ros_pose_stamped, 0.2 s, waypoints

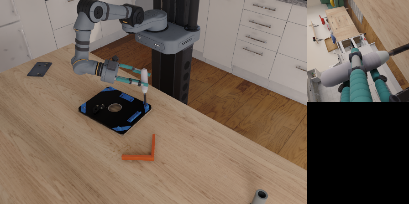R 402 250 931, -62 74 -27, 53 14 -83, 45. Base. Camera 1132 963 1651, -57 -52 -64, -67 74 0
pose: {position: {x: 0.4016, y: 0.2498, z: 0.9307}, orientation: {x: -0.654, y: -0.456, z: 0.052, w: 0.601}}
gripper: {position: 0.0446}
base: {forward: 0.0000, left: 0.0000, turn_left: 0.000}

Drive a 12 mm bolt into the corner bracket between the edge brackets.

pose: {position: {x: 0.4016, y: 0.2498, z: 0.9297}, orientation: {x: -0.655, y: -0.456, z: 0.051, w: 0.600}}
gripper: {position: 0.0303}
base: {forward: 0.0000, left: 0.0001, turn_left: 0.000}
